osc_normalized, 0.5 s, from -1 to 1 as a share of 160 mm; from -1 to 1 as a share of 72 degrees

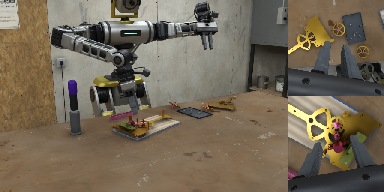R 537 -189 97, 13 22 -97, 86 -51 0, 50. L 395 290 307, 41 -11 -90, -26 -97 0, 20. Base. Camera 1568 -701 450, -85 46 -25, 47 88 -1

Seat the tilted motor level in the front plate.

[-0.016, 0.002, -0.147, -0.001, -0.040, -0.012, 0.76, 0.000, 0.000, 0.000, 0.000, 0.000, 0.000, 0.64, 0.000, 0.000, 0.000]
